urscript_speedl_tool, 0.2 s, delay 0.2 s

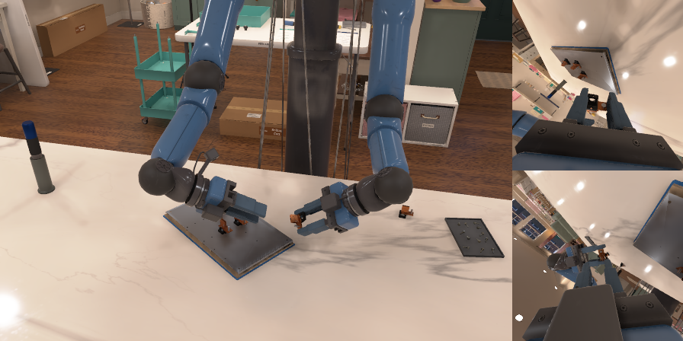R 1 585 789, 89 46 7, -43 78 46, 26. L 107 637 824, -76 60 24, 10 48 -87, 35. Camera 747, 0 52 85, 100 0 0

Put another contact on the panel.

speedl(in_tool([0.000, 0.000, 0.004, 0.00, 0.00, 0.00]), a=5) # right
rq_move(184) # right
speedl(in_tool([-0.048, 0.040, 0.008, 0.39, 0.00, 0.62]), a=5) # left
rq_move(255) # left
